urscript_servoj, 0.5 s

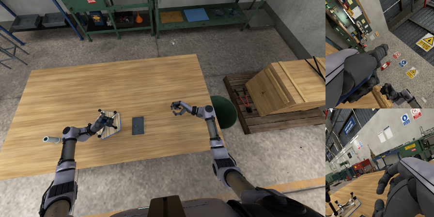R joints 5 12 88 94 -67 -21, 463 -100 187, -19 92 -36, 91 30 28, 1, tips 15 35 108, 22 58 109, 5 44 74, -11 40 66, -27 37 59. L joints 5 35 69 137 -87 -18, 399 274 247, -34 -94 9, -93 32 -17, 0, tips 66 -94 79, 21 -42 75, 5 -40 74, -11 -37 71, -28 -44 73. Torso joints 563. Base. Camera 216 -7 890, 36 -4 -93, -12 -99 0
servoj([0.0810, 0.2104, 1.5293, 1.6384, -1.1775, -0.3606]) # right
rq_move(252) # right
set_thumb([0.015, 0.035, 0.108]) # right
set_index([0.022, 0.058, 0.109]) # right
set_middle([0.005, 0.044, 0.074]) # right
set_ring([-0.011, 0.040, 0.066]) # right
set_little([-0.027, 0.037, 0.059]) # right
servoj([0.0806, 0.6149, 1.2048, 2.3867, -1.5212, -0.3124]) # left
rq_move(255) # left
set_thumb([0.066, -0.094, 0.079]) # left
set_index([0.021, -0.042, 0.075]) # left
set_middle([0.005, -0.040, 0.074]) # left
set_ring([-0.011, -0.037, 0.071]) # left
set_little([-0.028, -0.044, 0.073]) # left
set_torso([0.563])
set_base([0.000, 0.000, 0.0000])

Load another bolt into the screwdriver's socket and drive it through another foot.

servoj([0.0803, 0.2109, 1.5308, 1.6386, -1.1773, -0.3597]) # right
rq_move(251) # right
set_index([0.021, 0.058, 0.109]) # right
servoj([0.0834, 0.6131, 1.1926, 2.3871, -1.5299, -0.3152]) # left
set_thumb([0.064, -0.095, 0.079]) # left
set_index([0.021, -0.043, 0.072]) # left
set_middle([0.005, -0.042, 0.069]) # left
set_ring([-0.011, -0.039, 0.067]) # left
set_little([-0.029, -0.045, 0.072]) # left
set_base([0.000, 0.000, 0.0002])
